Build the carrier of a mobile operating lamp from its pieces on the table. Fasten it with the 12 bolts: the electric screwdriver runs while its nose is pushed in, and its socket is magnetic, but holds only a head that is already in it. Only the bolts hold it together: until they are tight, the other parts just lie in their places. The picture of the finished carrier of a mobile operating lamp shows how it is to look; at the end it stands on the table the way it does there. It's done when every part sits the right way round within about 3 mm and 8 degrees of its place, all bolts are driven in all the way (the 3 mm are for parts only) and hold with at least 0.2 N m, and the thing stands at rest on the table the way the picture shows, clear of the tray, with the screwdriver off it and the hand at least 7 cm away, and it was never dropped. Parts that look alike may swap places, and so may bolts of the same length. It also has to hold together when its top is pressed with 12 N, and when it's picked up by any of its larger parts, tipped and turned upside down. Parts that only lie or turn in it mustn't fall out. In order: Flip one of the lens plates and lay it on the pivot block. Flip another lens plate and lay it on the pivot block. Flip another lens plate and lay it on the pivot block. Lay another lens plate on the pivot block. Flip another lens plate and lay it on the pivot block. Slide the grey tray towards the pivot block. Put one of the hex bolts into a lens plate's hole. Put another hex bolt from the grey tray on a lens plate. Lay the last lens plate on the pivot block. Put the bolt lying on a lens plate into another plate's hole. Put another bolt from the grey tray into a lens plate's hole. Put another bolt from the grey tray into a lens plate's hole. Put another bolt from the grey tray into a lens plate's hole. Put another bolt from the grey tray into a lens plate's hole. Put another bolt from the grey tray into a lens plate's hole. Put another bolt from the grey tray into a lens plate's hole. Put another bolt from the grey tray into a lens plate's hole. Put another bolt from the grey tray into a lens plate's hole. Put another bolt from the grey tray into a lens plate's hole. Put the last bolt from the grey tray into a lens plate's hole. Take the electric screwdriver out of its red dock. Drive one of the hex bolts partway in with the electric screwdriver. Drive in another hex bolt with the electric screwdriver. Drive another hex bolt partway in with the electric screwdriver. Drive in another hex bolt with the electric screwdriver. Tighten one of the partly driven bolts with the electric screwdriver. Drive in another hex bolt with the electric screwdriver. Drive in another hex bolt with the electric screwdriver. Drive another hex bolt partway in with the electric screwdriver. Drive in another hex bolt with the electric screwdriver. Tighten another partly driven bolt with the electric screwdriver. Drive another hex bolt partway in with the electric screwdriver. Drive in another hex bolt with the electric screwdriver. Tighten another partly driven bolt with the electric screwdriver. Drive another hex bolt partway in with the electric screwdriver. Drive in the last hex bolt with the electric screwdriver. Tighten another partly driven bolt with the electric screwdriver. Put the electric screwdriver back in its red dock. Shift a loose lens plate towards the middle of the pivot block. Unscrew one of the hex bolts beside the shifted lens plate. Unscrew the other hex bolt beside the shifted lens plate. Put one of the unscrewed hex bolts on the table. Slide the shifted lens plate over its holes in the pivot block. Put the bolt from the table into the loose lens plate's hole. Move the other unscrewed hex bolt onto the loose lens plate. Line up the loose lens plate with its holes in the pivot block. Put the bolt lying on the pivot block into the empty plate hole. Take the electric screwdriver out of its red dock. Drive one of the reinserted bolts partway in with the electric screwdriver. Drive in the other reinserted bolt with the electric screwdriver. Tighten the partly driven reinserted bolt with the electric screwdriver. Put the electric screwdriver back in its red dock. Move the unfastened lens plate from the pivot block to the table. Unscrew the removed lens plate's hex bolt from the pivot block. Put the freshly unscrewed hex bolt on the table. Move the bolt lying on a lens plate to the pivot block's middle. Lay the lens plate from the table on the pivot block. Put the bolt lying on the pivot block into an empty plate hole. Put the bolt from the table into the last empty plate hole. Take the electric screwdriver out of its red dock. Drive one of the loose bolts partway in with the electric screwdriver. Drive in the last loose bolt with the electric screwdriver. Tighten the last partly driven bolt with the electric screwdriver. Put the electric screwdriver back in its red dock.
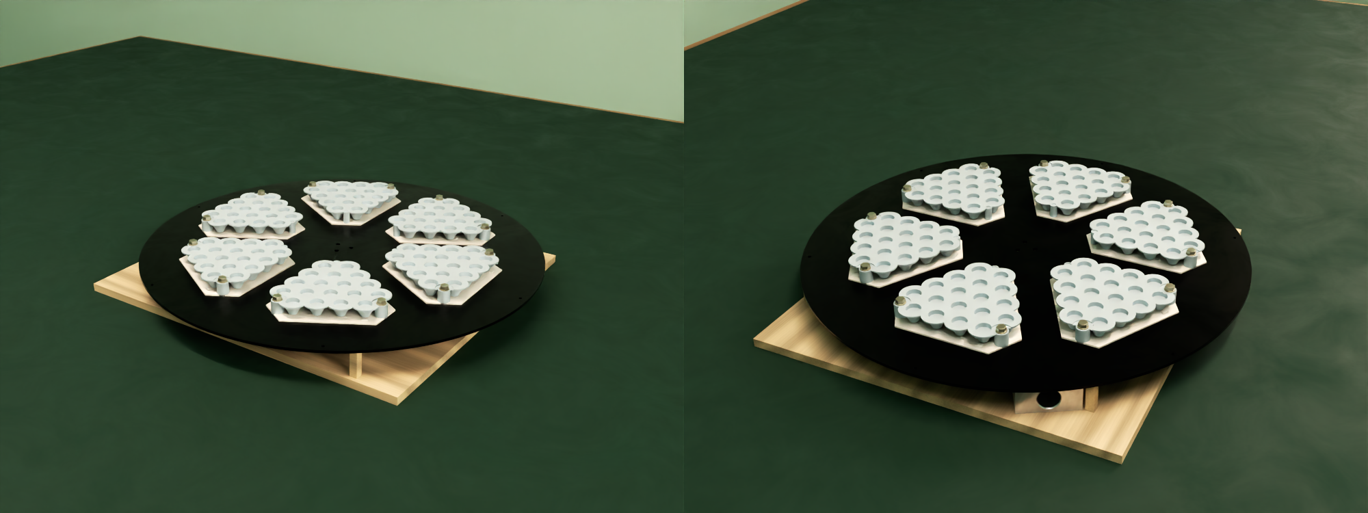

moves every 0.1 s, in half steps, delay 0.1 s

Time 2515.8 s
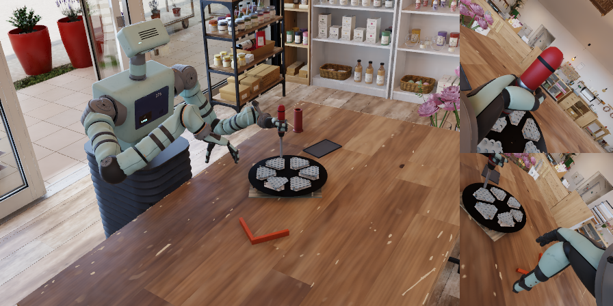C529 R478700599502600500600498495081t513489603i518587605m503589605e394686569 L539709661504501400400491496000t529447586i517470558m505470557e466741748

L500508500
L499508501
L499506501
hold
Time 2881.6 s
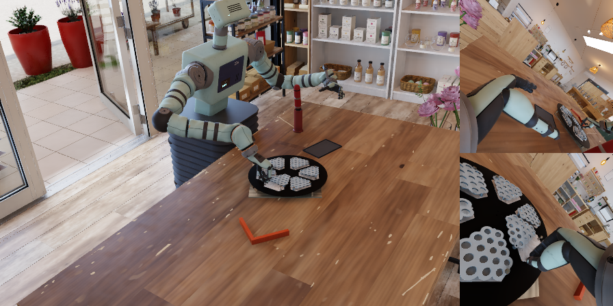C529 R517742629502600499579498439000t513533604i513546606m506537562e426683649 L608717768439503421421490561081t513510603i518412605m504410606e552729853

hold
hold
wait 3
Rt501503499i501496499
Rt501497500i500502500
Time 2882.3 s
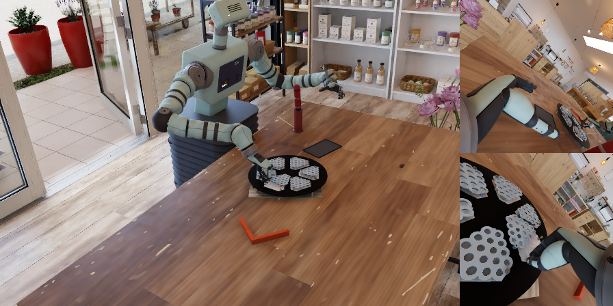C529 R517742629502600499579498439000t513533604i513547606m506537562e426683649 L608717768439503421421490561081t513510603i518412605m504410606e552729853

Rt500494500i499505500
hold
Ri500503500
hold
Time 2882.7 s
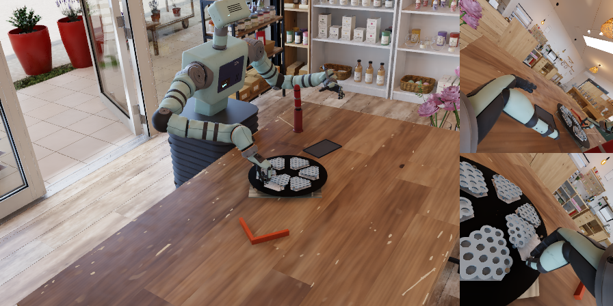C529 R517742629502600499579498439003t513528604i513551606m506537562e425683649 L607717768439503421421490561081t513510603i518412605m504410606e552729853

Rt499499500
Rt500501500
Rt500500501i500500499
hold
Rt500499500
hold
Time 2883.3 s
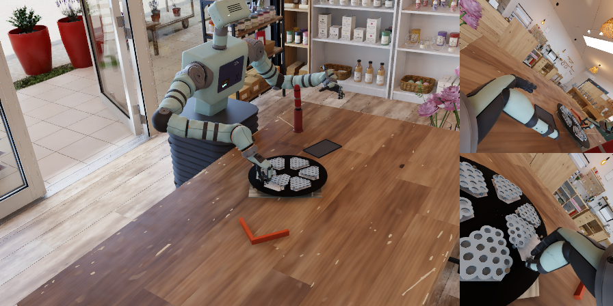C529 R517742629502600499579498439004t513527604i513551605m506537562e426683649 L607717768439503421421490561081t513510603i518412605m504410606e552729853

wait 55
R499498501
R499500504
R499502504
R500502503
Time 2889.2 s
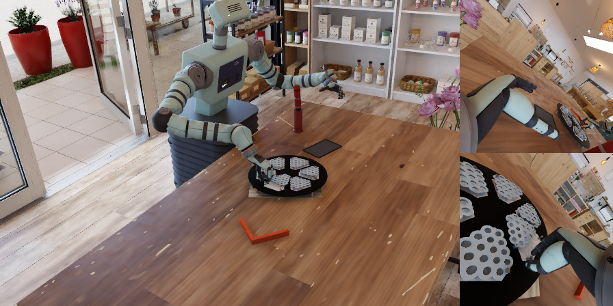C529 R517743629502600499579498439005t513527604i513551605m506537562e426683649 L607717768439503421421490561081t513510603i518412605m504410606e552729853

hold
R499500501
hold
hold
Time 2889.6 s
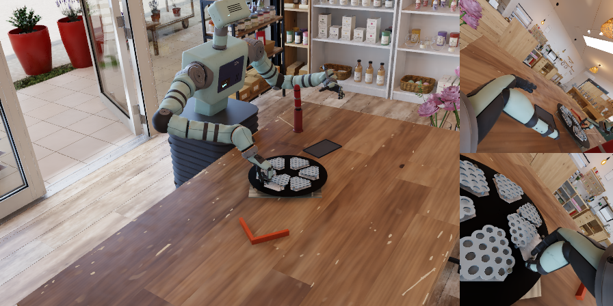C529 R517744629502600499579498439005t513527604i513551605m506537562e426684650 L608717768439503421421490561081t513510603i518412605m504410606e552729853

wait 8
Ri500499500
Rt500504500i500496500
hold
Rt500504500i500495500
Rt500504500i501495500
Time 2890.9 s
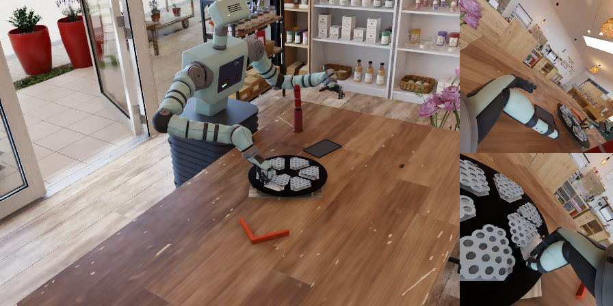C529 R517744629502600499579498439000t513530604i513548606m506537562e426684650 L607717768439503421421490561081t513510603i518412605m504410606e552729853

Rt500504500i500500499
Rt500504500i500501499
Rt499500500i500497499
Rt500503498i501492498m500500499
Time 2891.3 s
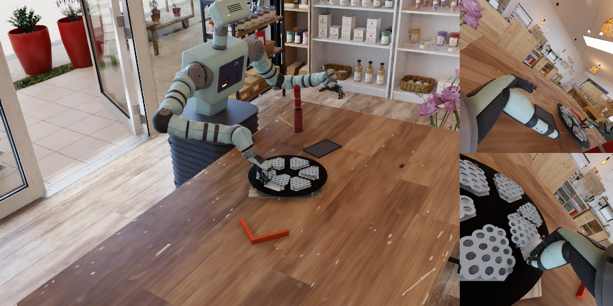C529 R517744630502600499579498439000t513533605i513548605m506537562e426684650 L607717768439503421421490561081t513510603i518412605m504410606e552729853

Ri501491498m500500497
Rt500504498
Rm500500497
Ri501495499m500500497
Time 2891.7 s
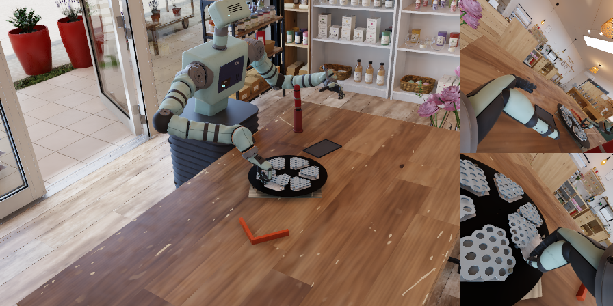C529 R517744630502600499579498439000t513533604i514545605m506537559e426684650 L608717768439503421421490561081t513510603i518412605m504410606e552729854

hold
Rm500500497
hold
hold
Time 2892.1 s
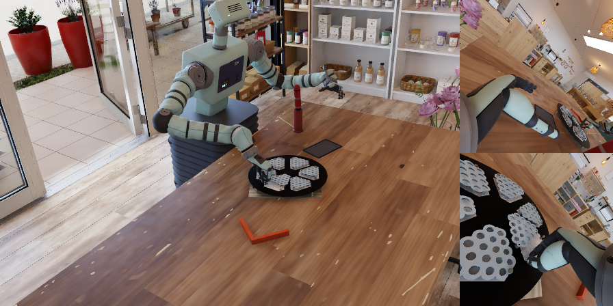C529 R517744630502600499579498439000t513533604i514545606m506537556e426684650 L608717768439503421421490561081t513510603i518412605m504410606e552729854

hold
hold
hold
hold
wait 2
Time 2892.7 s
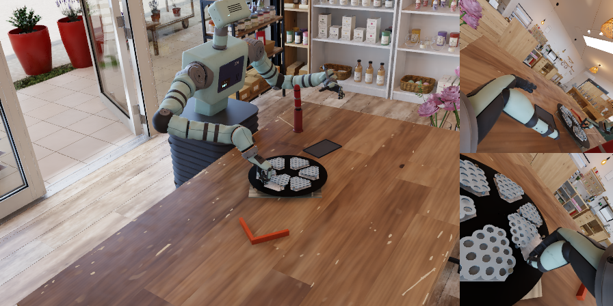C529 R517744630502600499579498439000t513533604i514545606m506537556e426684650 L608717768439503421421490561081t513510603i518412605m504410606e552729853

Rt501506498i501494498
Rt500500499i500500499m500500501
Rt499495500i500506500m500500502
Rt500495500m500500503
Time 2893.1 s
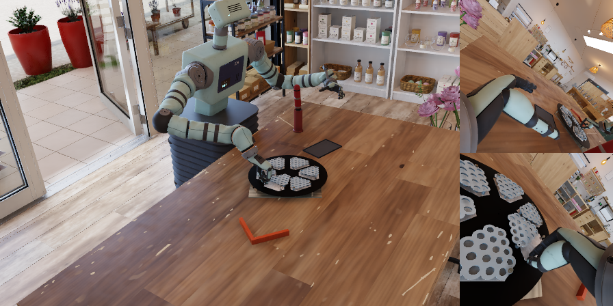C529 R517744630502600499579498439000t513532603i514547606m506537556e426684650 L608717768439503421421490561081t513510603i518412605m504410606e552729853

Ri499504500m500500503
Rt502498500
Rm500500502
Rt502501500i500499500
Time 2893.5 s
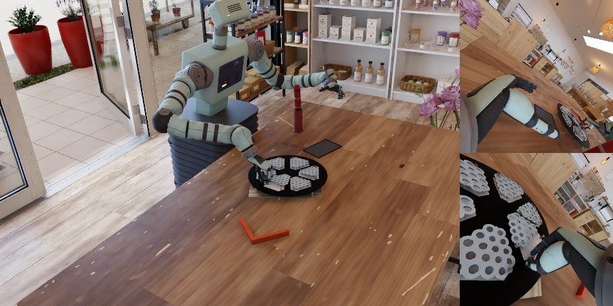C529 R517744629502600499579498439003t514528603i513551606m506537559e426684650 L607717768439503421421490561081t513510603i518412605m504410606e552729853

Rt501505500i501495500
Rt500509499i501491499m500500501
Rt499510498i501490498
Rt498507498
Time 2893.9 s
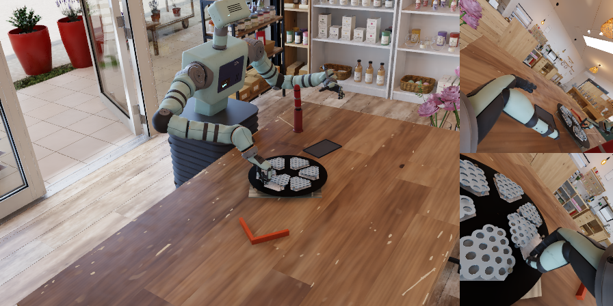C529 R517744630502600499579498439000t515534603i514546606m506537561e426684650 L608717768439503421421490561081t513510603i518412605m504410606e552729853

Ri501493498
hold
Rt498505498i502494498m500500501
Rt497506499
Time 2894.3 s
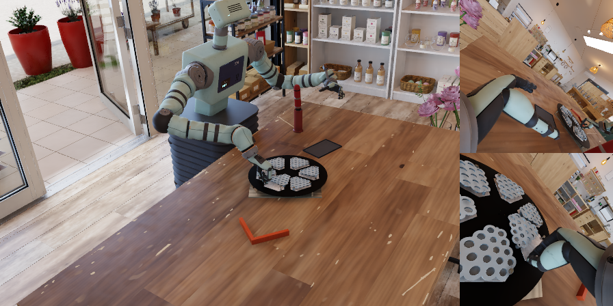C529 R517744630502600499579498439000t515535603i514544605m506537561e426684650 L608717768439503421421490561081t513510603i518412605m504410606e552729854

Ri502494498
Ri502495499
Rt498506498
hold
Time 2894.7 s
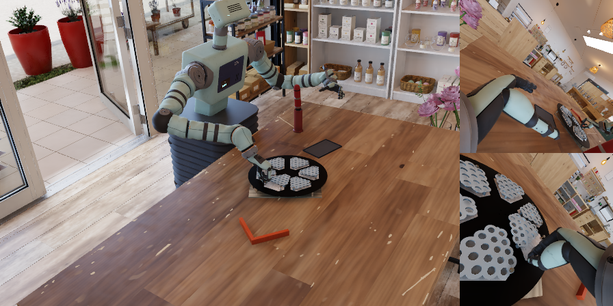C529 R517744630502600499579498439000t513535604i517541605m506537562e426684650 L607717768439503421421490561081t513510603i518412605m504410606e552729853

R499496499t494500500i502503501
Rt492498500i505505501
Rt493498500i505506501
Rt498497499i501506500
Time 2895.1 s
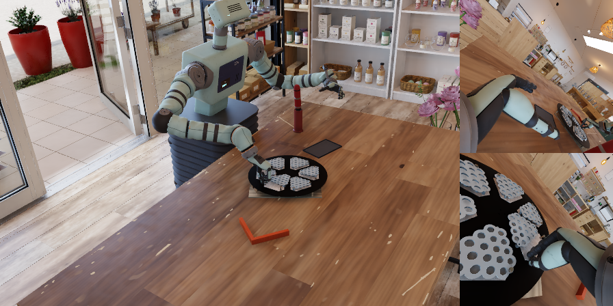C529 R517743629502600499579498439000t506533604i521543606m506537562e426684650 L608717768439503421421490561081t513510603i518412605m504410606e552729853

Rt504495499i496508500
Rt509495500i492507500
Rt509498500i494504500
Rt505502500i496498500
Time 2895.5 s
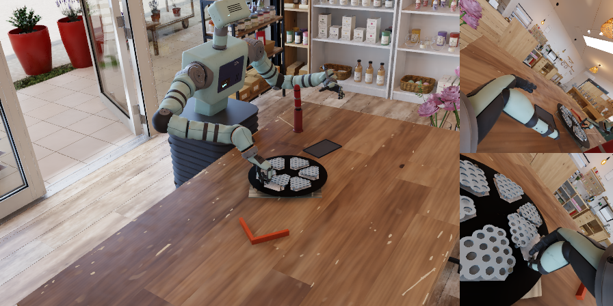C529 R517743629502600499579498439002t513529604i515550606m506537562e426684650 L607717768439503421421490561081t513510603i518412605m504410606e552729853

Rt502507499i499493499
Rt500509498i501490498
Rt498508498i501491498
hold
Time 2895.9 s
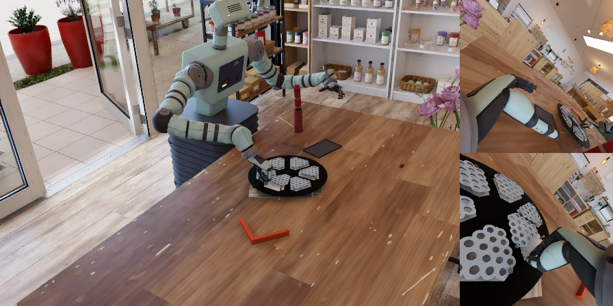C529 R517744630502600499579498439000t515535603i514545606m506537562e426684650 L608717768439503421421490561081t513510603i518412605m504410606e552729853

Ri501493498
Ri502494498
Rt498505499
Ri502494498
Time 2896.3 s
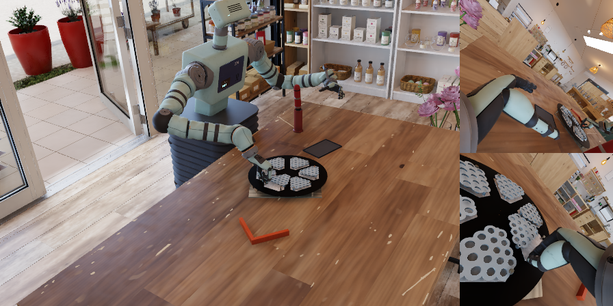C529 R517744630502600499579498439000t514535603i515542605m506537562e426684650 L608717768439503421421490561081t513510603i518412605m504410606e552729854

Rt498506499i502496499
hold
hold
Rt499504499i500499500
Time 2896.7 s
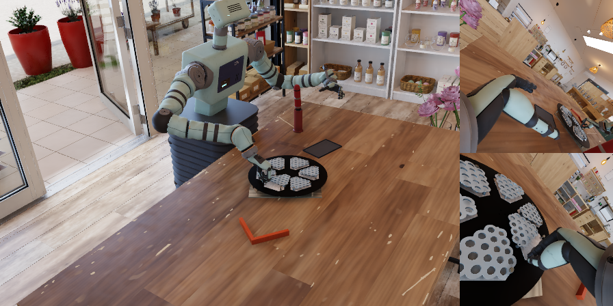C529 R517744630502600499579498439000t513535604i517540605m506537562e426684650 L607717768439503421421490561081t513510603i518412605m504410606e552729853

Rt496502499i502502500
Rt492499500i504505501
Rt492498500i505505501
Rt496497499i503507501
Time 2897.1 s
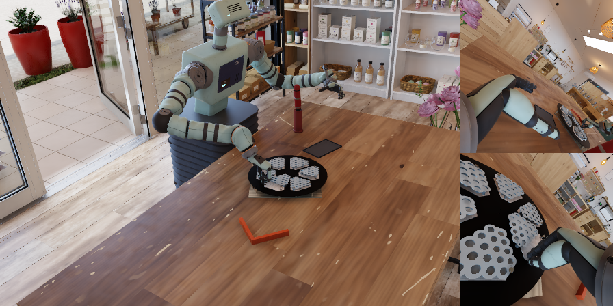C529 R517743629502600499579498439000t506533604i520541605m506537562e426684650 L607717768439503421421490561081t513510603i518412605m504410606e552729853

Rt502496499i499508500
Rt506495499i496508500
Rt506496500i494506500
Rt500500501i500500501
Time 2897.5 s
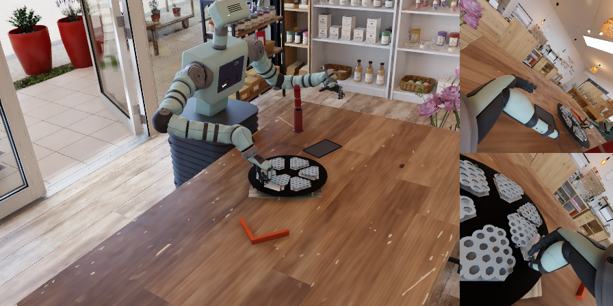C529 R517743629502600499579498439001t510529603i517549606m506537562e426684649 L607717768439503421421490561081t513510603i518412605m504410606e552729853

Rt502499501i498502500
Rt502499501i497501499
Ri496503499
Ri497501499
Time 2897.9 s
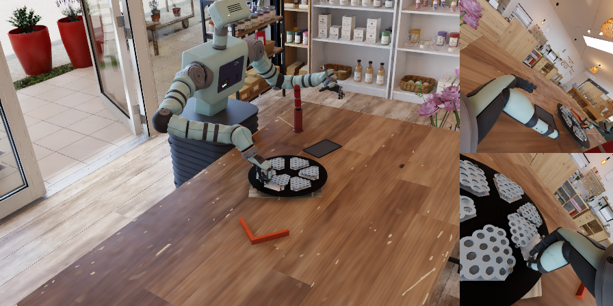C529 R517743629502600499579498439003t512528605i514550606m506537562e426684650 L607717768439503421421490561081t513510603i518412605m504410606e552729853

Ri499500500
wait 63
Rt500498500i500502500
hold
Rt500499500
hold
hold
hold
hold
hold
hold
hold
hold
hold
hold
R499496501
R500494500
R499492499
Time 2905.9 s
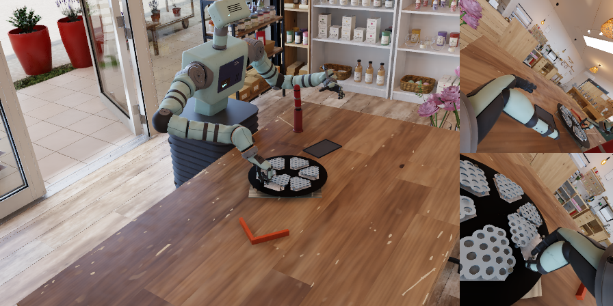C529 R517743629502600499579498439005t513527605i513552606m506537562e426684649 L607717768439503421421490561081t513510603i518412605m504410606e552729853

R499492499
R499492501
R499494501
hold
